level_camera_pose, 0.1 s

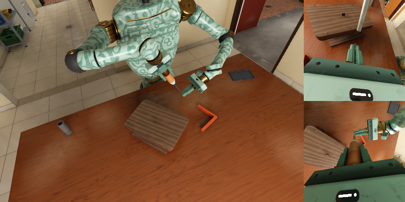R 18 530 619, 39 91 16, 84 -42 34, 34. L 105 708 654, -80 50 -32, -37 0 93, 2. Base. Camera 840, -9 75 65, 99 11 0
R504632405539591516584458534034 L526677414420550468463500593002 B500500500

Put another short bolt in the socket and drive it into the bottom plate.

R504632405539591516584458534024 L525676413420550468463500593004
